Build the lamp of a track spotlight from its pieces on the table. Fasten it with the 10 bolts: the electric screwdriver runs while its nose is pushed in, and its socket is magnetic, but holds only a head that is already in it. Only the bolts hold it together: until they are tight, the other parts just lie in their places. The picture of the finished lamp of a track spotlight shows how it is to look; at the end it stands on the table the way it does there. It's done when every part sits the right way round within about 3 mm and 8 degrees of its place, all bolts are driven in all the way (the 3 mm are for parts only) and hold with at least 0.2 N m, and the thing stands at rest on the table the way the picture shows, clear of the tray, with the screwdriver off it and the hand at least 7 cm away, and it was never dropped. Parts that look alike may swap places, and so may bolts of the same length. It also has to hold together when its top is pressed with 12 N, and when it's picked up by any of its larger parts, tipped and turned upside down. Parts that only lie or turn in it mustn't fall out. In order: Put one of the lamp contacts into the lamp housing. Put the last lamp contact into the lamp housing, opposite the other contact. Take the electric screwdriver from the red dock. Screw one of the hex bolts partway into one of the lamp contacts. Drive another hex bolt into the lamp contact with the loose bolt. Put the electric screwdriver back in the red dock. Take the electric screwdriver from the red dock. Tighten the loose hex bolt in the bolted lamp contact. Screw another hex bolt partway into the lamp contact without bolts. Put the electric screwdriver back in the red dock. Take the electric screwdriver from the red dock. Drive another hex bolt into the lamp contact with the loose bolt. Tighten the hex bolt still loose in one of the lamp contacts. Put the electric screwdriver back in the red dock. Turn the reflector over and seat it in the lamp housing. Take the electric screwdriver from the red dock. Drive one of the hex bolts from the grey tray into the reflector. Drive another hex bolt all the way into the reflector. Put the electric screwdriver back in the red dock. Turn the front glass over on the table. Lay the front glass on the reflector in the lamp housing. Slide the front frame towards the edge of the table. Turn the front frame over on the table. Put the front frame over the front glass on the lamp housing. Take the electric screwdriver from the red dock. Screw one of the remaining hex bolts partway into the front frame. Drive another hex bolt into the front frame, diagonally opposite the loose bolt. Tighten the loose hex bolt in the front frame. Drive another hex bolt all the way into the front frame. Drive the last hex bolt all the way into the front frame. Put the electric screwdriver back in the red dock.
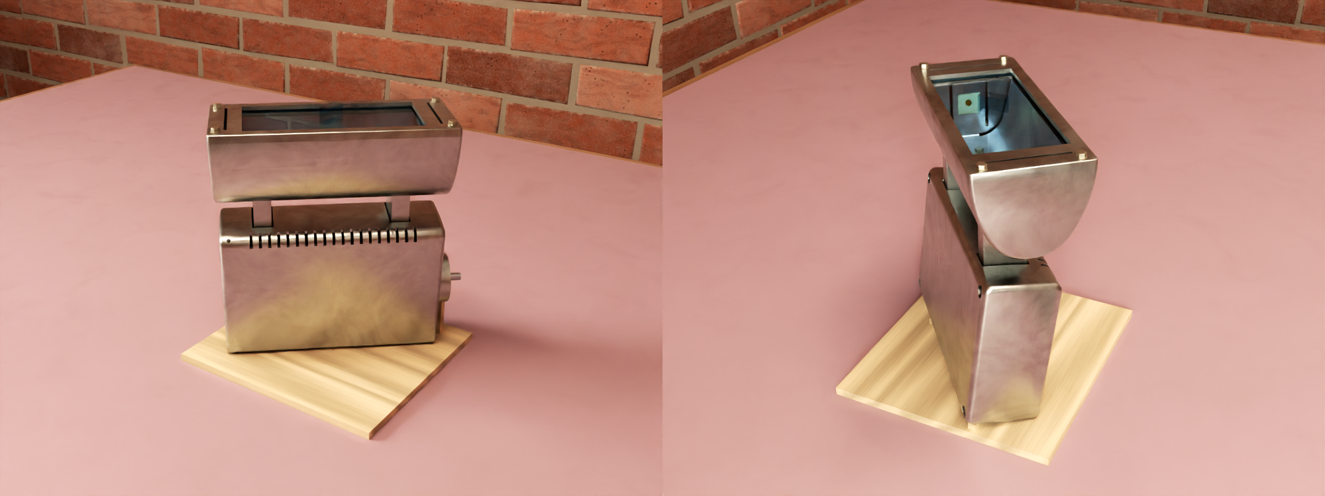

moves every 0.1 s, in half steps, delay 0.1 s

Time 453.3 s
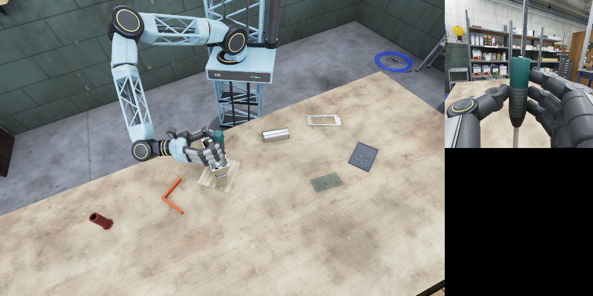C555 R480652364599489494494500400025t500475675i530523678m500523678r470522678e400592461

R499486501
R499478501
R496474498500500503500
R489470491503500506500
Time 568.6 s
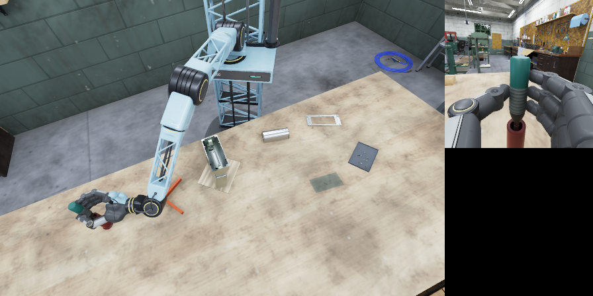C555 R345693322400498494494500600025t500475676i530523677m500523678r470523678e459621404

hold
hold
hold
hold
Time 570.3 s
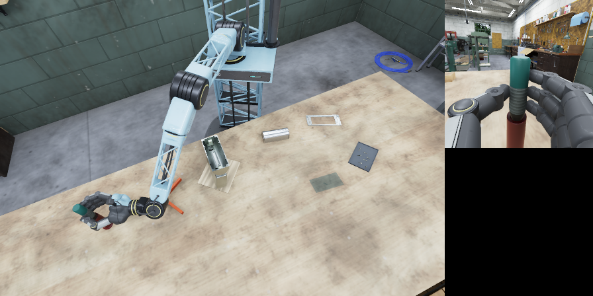C555 R345698322400498493493500600025t500475676i530523677m500523678r470523678e459624404

R500510500
R500498500
hold
hold
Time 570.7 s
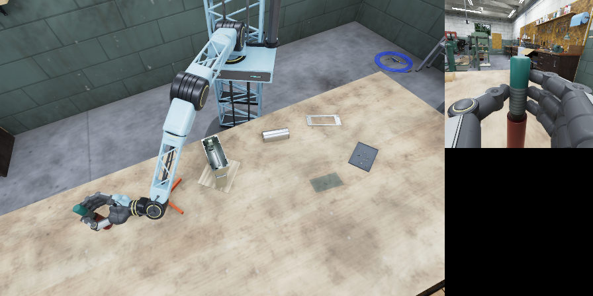C555 R345698322400498493493500600025t500475676i530523677m500523678r470523678e459625404

hold
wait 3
R501500501t500520493i500490497m500489497r500489497
Rt500508498i500496499m500496499r500496499
Rt500499500i500501500m500501500r500501500
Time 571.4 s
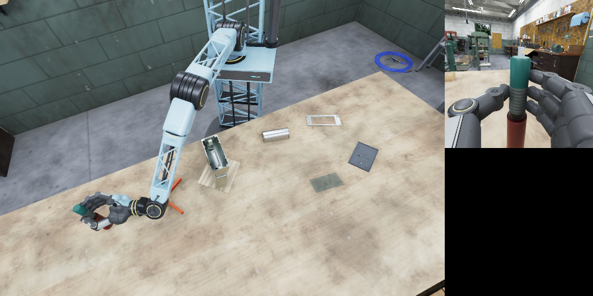C555 R345698322400498493493500600026t500474676i530524678m500524678r470523679e459624404

hold
Ri500501500m500501500r500501500
Rt500500499
Rt500498500i500502500m500502500r500503500
Rt500494500i500507500m500507500r500507500
Rt500489500i500510500m500509500r500509500
Ri500510500m500510499r500509499
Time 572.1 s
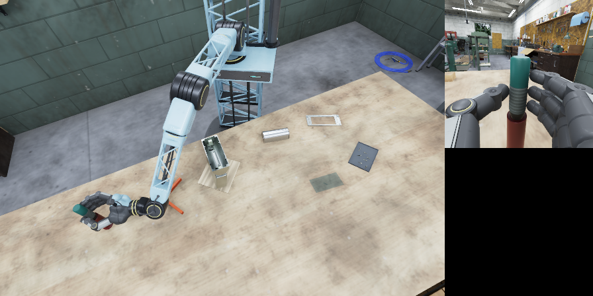C555 R345698323400498493493500600036t500469676i530529678m500529678r470529679e459624404

Ri500506500
Rm500503500
Rt500499500r500502500
hold
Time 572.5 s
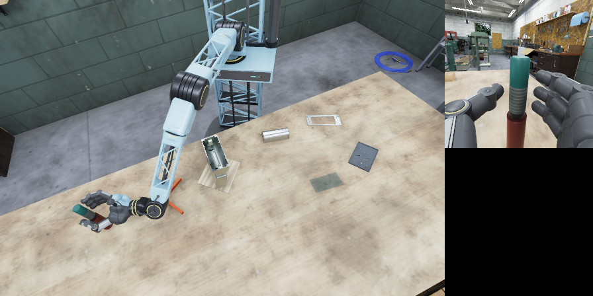C555 R345698323400498493493500600052t500461676i530536678m500536678r470536678e459624404

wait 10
Rt500501500i500499500r500499500
R503500500
R503500500500500497500t500502500i500498500m500498500r500498500
R500498500t500504499r500499500
R497498500t500507498i500497499m500496499r500497499
R497500500t500512497i500494499m500494499r500495499
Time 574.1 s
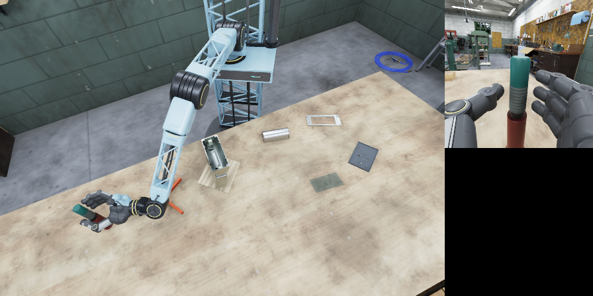C555 R345698323400500493493500600048t500464676i530535678m500535678r470535678e459624404

R497500500m500494499r500494499
Rt500497502i500501501m500501501r500500501
Rt500493502m500503501
Rt500491502i500503501r500503501
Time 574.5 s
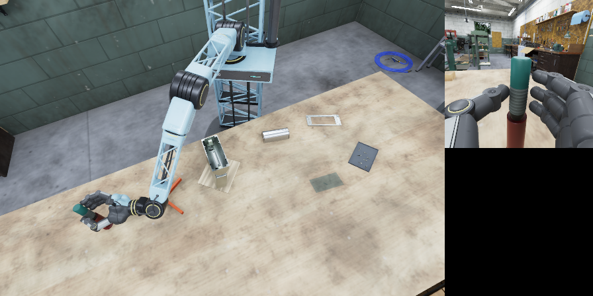C555 R345698322400500493493500600038t500470675i530531678m500531678r470531677e459624404

Rt500496501
Rt500498500
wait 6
Rt500503500i500496500m500496500r500497500
Rt500507500i500493500m500493500r500493500
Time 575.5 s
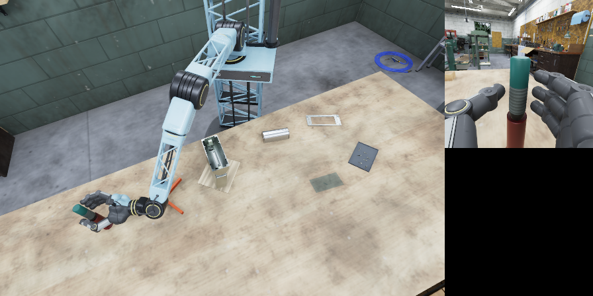C555 R345698322400500493493500600045t500464676i530533678m500533678r470533678e459624404

Rt500510500i500490500m500489500r500490500
Rt500512500i500489500m500488500r500489500
Rt500511500i500495500m500494500r500495500
Rt500499500i500499500m500499500r500499500
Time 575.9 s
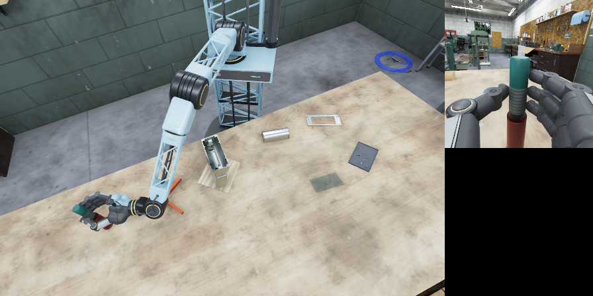C555 R345698323400500493493500600028t500473677i530524679m500523679r470524678e459624404

Rt500509497i500495498m500494498r500496499
Rt500518493i500489496m500489496r500490497
Rt500526489i500486495m500485494r500486495
Rm500486495
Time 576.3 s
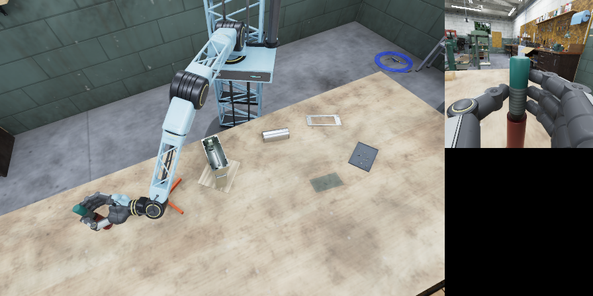C555 R345698322400500493493500600026t500474676i530523678m500523678r470523678e459624404

Ri500486496m500485495
hold
Rr500487496
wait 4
R500496500
R500490500
R500478500
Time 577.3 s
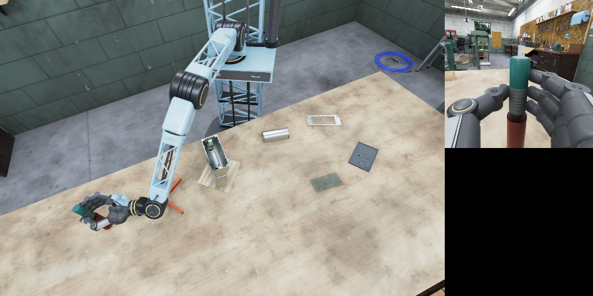C555 R345697322400500493493500600025t500474676i530523678m500523678r470523678e459623404

R500464500
R500450500
R500436500
R501426501e502438514
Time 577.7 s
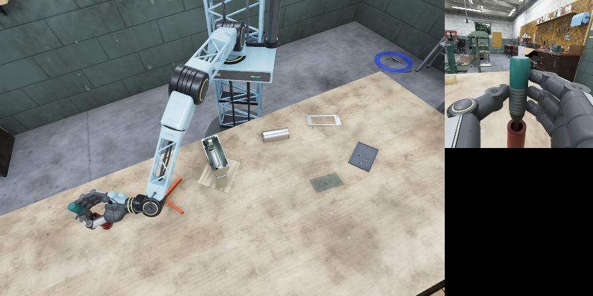C555 R345688322400500493493500600025t500474676i530523678m500523678r470523678e460616405

R501418501499500499500
R500418503
R500426500
R500438500
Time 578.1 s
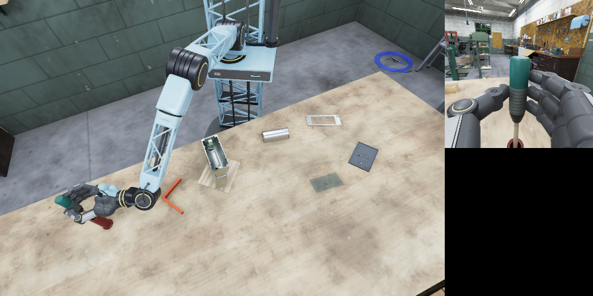C555 R345671322400500493493501600025t500474676i530523678m500523678r470523678e461602408

R499452501
R499466501
R500480500
R500490500
